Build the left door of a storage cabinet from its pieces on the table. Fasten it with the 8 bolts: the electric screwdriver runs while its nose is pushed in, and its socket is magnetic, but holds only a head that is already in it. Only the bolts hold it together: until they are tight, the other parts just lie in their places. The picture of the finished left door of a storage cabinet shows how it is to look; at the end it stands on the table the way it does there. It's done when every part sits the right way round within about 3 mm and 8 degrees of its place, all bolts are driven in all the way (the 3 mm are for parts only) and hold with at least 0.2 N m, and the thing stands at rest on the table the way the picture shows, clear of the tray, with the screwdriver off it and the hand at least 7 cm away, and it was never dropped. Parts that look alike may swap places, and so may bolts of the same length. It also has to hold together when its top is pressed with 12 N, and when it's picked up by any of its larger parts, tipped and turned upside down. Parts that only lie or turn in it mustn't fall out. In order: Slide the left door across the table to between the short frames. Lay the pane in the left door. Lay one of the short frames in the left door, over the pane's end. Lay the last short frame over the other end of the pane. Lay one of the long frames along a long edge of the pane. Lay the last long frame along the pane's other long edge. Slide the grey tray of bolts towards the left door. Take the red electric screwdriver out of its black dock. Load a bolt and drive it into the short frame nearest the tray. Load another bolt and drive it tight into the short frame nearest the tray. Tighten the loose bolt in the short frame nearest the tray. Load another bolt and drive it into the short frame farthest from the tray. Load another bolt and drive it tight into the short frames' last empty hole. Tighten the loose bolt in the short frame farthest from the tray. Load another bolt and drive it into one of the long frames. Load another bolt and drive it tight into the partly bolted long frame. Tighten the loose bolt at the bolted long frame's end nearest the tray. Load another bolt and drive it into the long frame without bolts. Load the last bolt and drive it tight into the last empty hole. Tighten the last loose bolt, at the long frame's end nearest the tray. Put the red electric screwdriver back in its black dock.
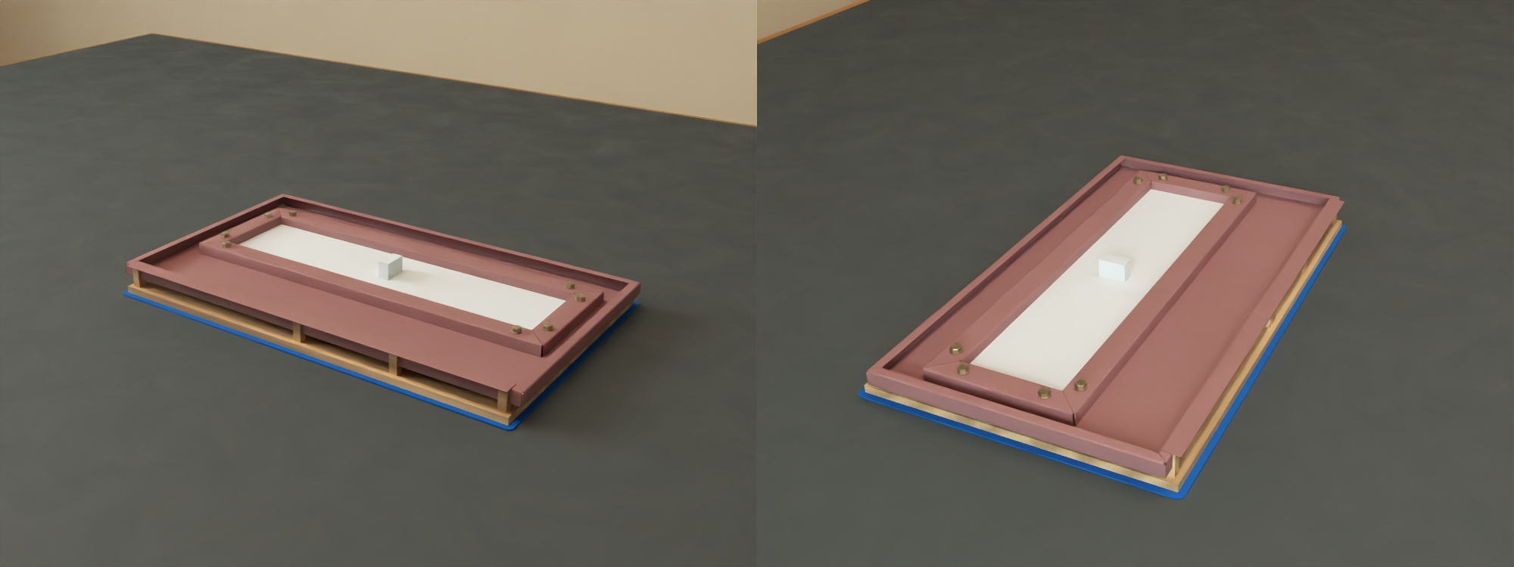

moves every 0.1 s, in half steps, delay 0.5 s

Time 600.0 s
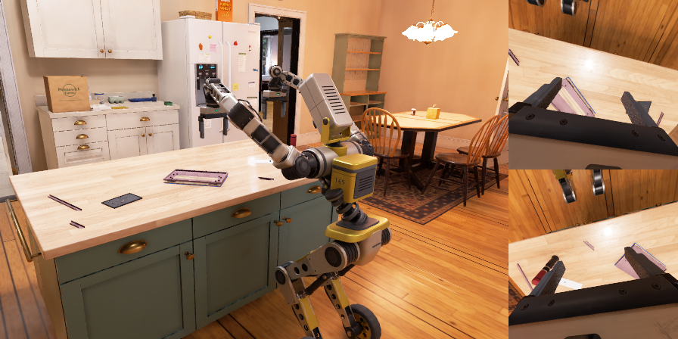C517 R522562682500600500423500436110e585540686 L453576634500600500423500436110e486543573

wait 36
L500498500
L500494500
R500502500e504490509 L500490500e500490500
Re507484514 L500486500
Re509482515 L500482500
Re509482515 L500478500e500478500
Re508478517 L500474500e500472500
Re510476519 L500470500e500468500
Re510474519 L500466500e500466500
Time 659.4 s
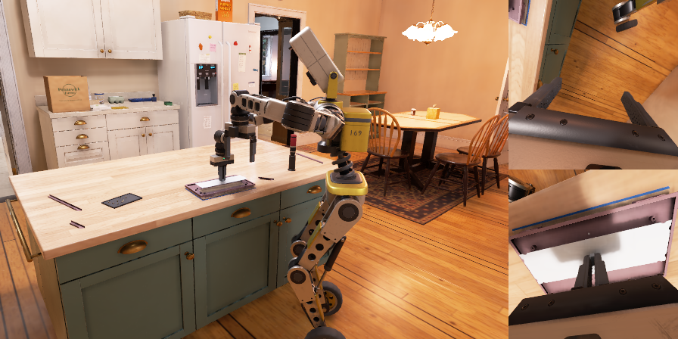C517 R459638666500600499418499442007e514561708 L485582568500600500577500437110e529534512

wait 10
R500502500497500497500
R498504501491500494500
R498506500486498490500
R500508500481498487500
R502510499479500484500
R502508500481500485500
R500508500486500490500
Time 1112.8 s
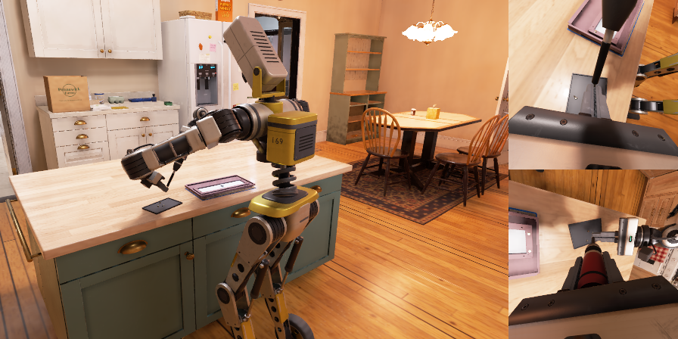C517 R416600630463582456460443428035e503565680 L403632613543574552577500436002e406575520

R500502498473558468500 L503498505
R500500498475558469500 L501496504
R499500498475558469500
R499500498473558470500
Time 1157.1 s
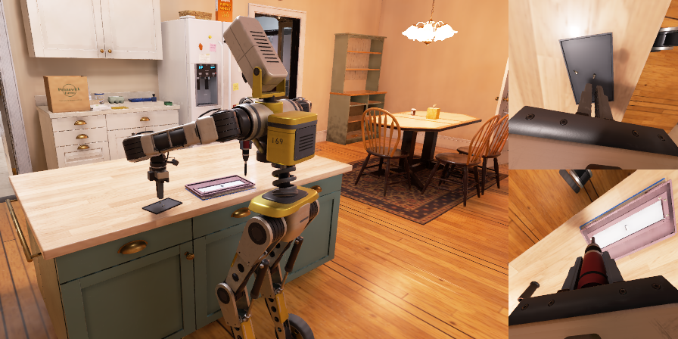C517 R488600677500600500406500465035e558551693 L398639606500600500557500418007e402566536

R500504498 L500516498
R500502500 L500510500
L500504502500500500493
R498500500
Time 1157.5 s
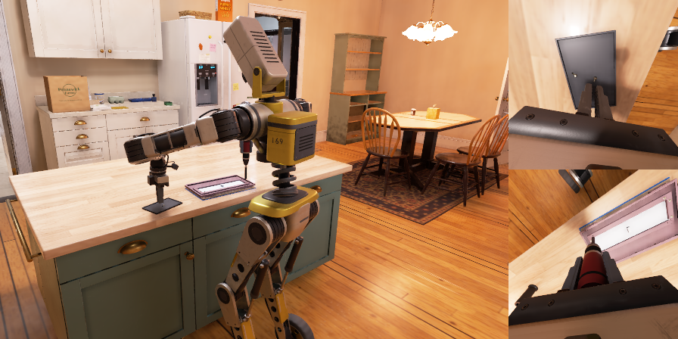C517 R488606676500600500406500465035e558552693 L397645606500600500557500418007e403569537

R499498498 L500504500
R500498498
R502498500
R501498502
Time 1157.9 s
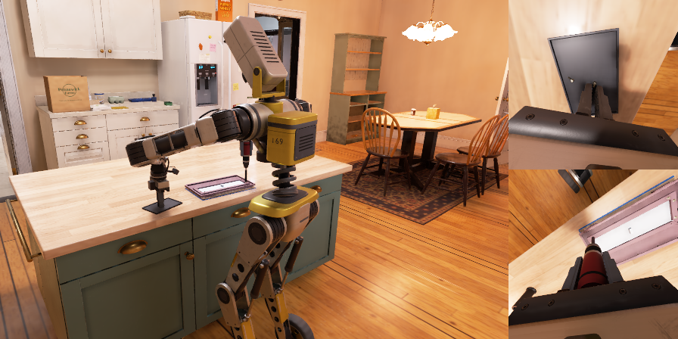C517 R489608675500600500406500465035e558553693 L398649606500600500557500418007e403571538

hold
R498498501
R498500501
hold
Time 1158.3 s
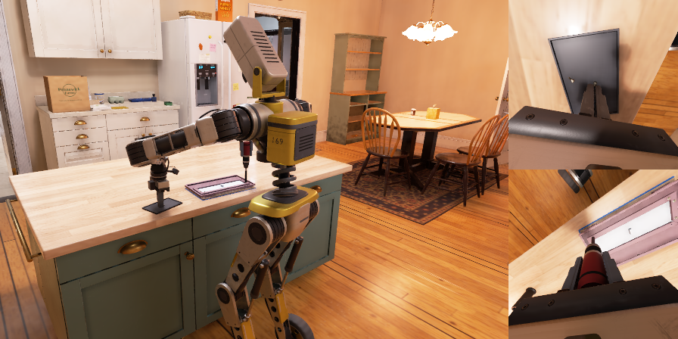C517 R489609675500600500406500465035e558553693 L398649606500600500557500418002e403571538

R500500498
hold
hold
hold
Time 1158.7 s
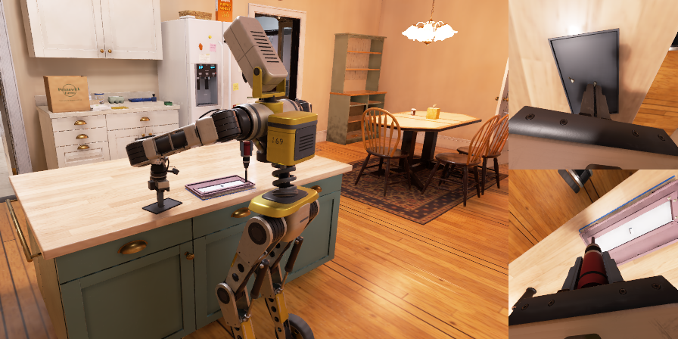C517 R489609676500600500406500465035e559553693 L398649606500600500557500418002e403571538

hold
hold
hold
hold
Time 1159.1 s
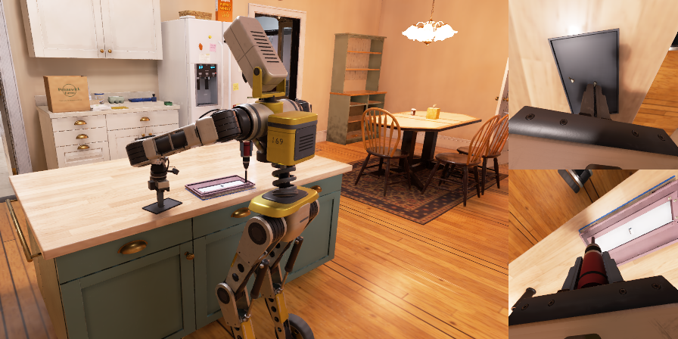C517 R489609675500600500406500465035e559554693 L398649606500600500557500418002e403571538

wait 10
R500500500 L500500500
L500494500
R500500500 L500484500502498499500
R500500500 L501472502508496494500
L501472502516494487500
R500498498 L501478504523490481500
R502498499 L505484505528486472500
R504498501 L504488507531484467500
R501498502500500500500 L502490507531484467500
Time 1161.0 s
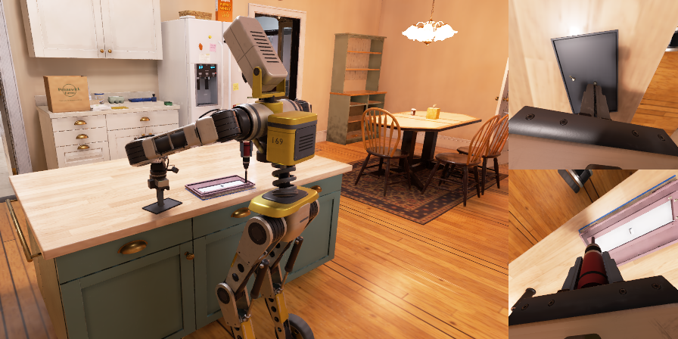C517 R489610675500600500406500465035e559554693 L398647606501600501558500418002e403570537

R498498501 L504490509532484465500
R496498499 L502490509531486467500
R497498497 L500490506526488470500
R499500496 L501492504519490476500
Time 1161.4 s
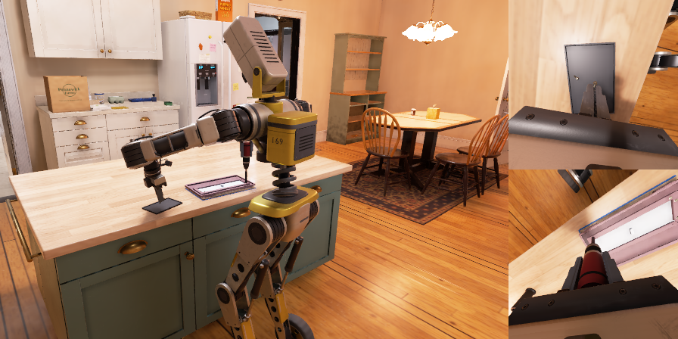C517 R489610675500600500406500465035e559554693 L398642607517597520565504424002e403570529

R502500499 L501496502512494485500
L500498500506498491500
hold
R500500500 L502500500500500500500
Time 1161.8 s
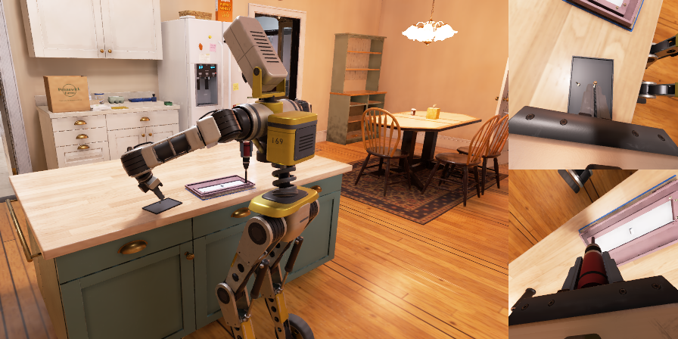C517 R489610675500600500406500465035e559554693 L399640609536582544574503433002e405574522

hold
L500502500
hold
hold
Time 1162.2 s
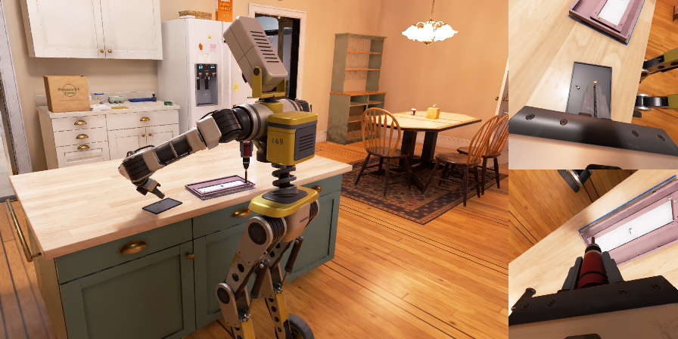C517 R489610675500600500406500465035e559554693 L399639609543574552577500436002e407576520

hold
hold
hold
hold
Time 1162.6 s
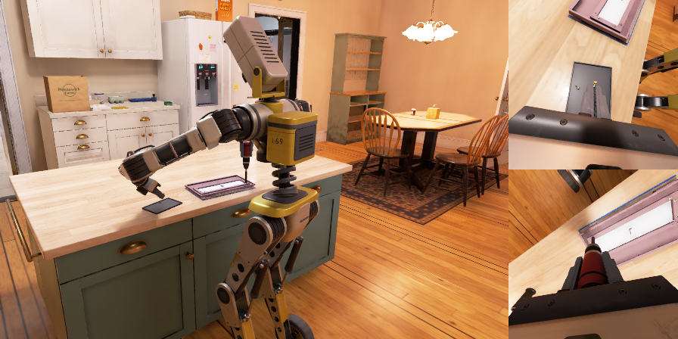C517 R489610675500600500406500465035e559554693 L399639610543574552577500436002e407577520

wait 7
R500502500
hold
R500506500
R500508500
R500508500
hold
R500508500
hold
hold
hold
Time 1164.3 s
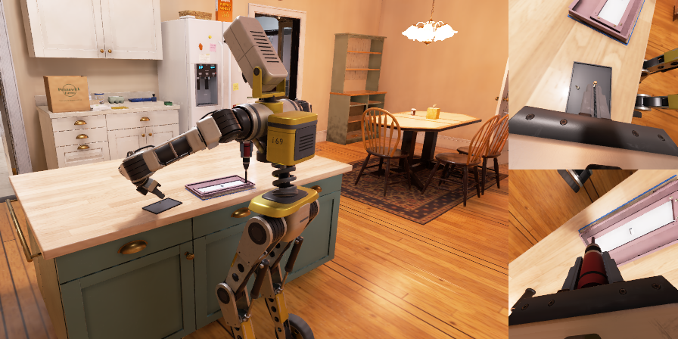C517 R489610675500600500406500465035e559554693 L399639610543574552577500436002e407577520

hold
R500506500
R500508500
hold
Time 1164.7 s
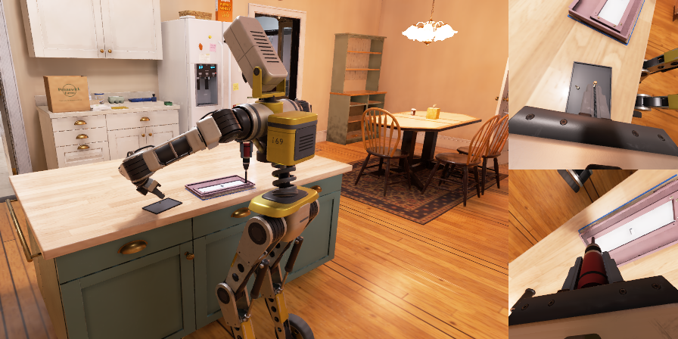C517 R489611675500600500406500465035e559554693 L399639610543574552577500436002e407577520

hold
hold
hold
hold
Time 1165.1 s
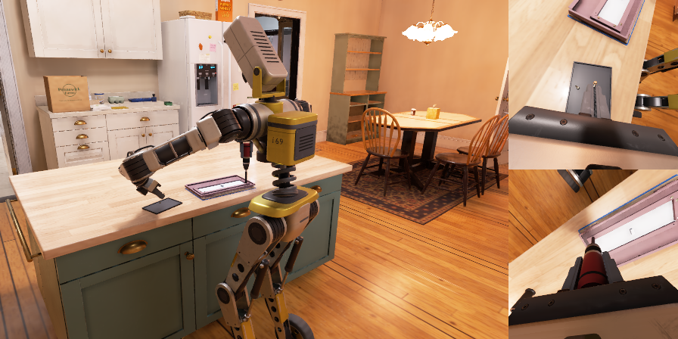C517 R489611675500600500406500465035e559554693 L399639610543574552577500436002e407577520

R500508500
hold
R500508500
hold
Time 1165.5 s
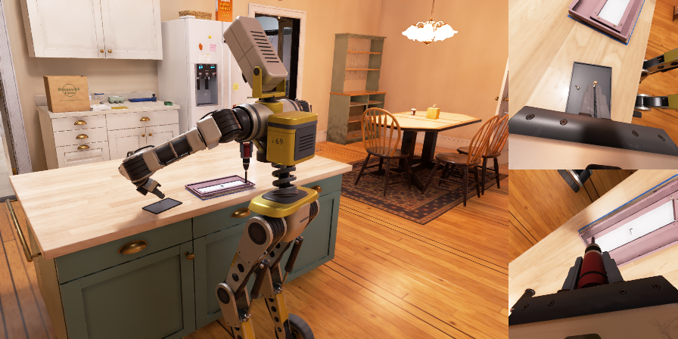C517 R489611675500600500406500465035e559554693 L399639610543574552577500436002e407577520

hold
hold
hold
hold
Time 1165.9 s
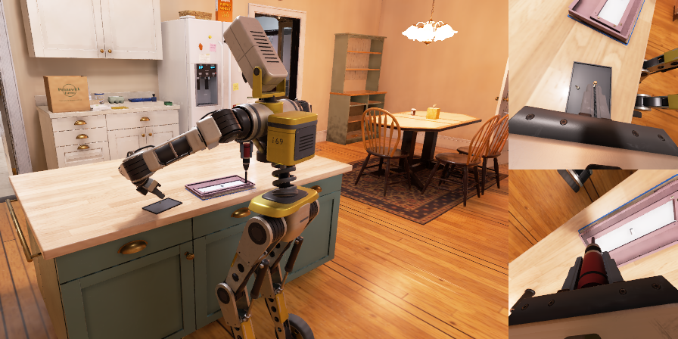C517 R489611675500600500406500465035e559554693 L399639610543574552577500436002e407577520

hold
hold
hold
hold
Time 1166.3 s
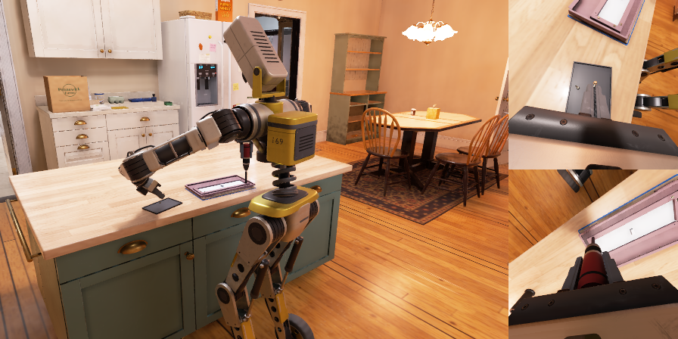C517 R489611675500600500406500465035e559554693 L399639610543574552577500436002e407577520

hold
hold
hold
hold
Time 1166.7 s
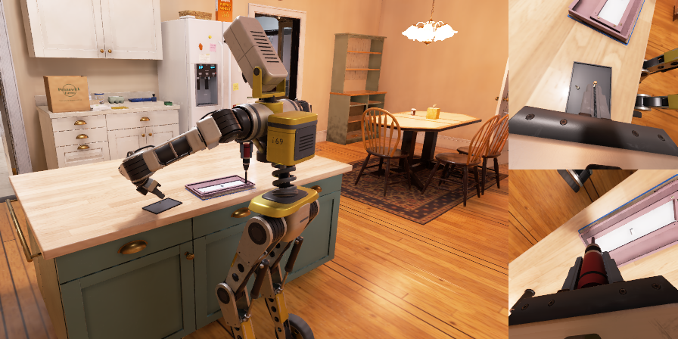C517 R489611675500600500407500464035e559554693 L399639610543574552577500436002e407577520

hold
hold
hold
hold
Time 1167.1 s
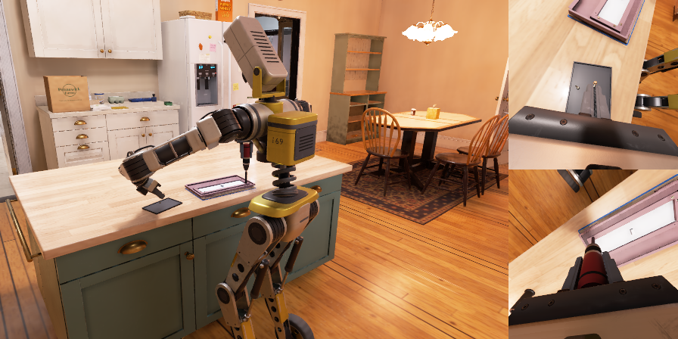C517 R489611675500600500407500465035e559554693 L399639610543574552577500436002e407577520

hold
hold
R500502500
R500498500
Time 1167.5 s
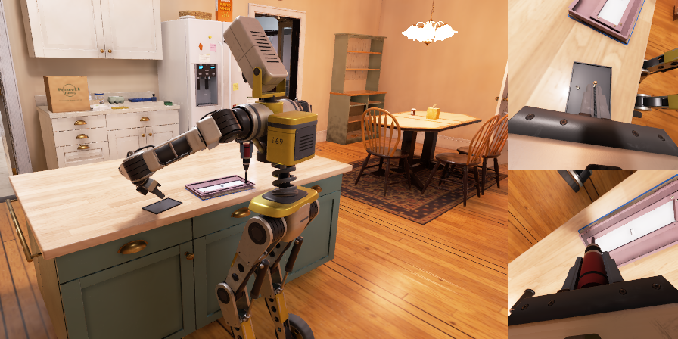C517 R489611675500600500406500465035e559554693 L399639610543574552577500436002e407577520

R500488500
R499478498
R485468488
R467468477
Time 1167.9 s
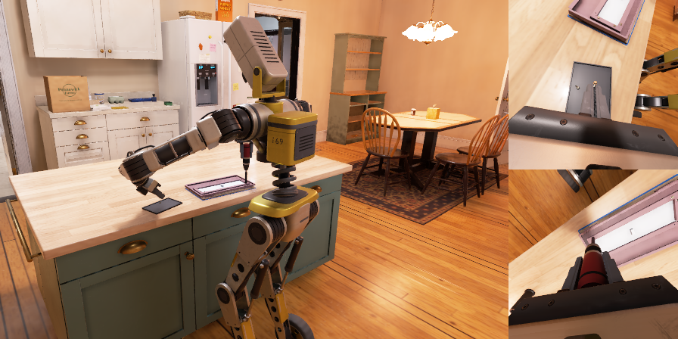C517 R489611675500600500406500465035e559554693 L399639610543574552577500436002e407577520

R445478463
R430488451
R423496445
R422500443e403504492
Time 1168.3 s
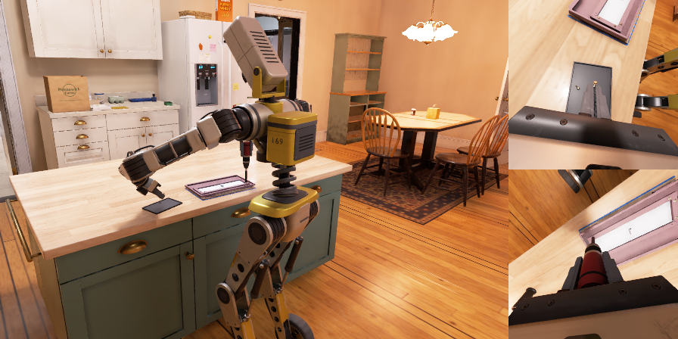C517 R488608675500600500406500465035e559554693 L399639610543574552577500436002e407577520

R422500443
R419500444
R419502444
R422500443
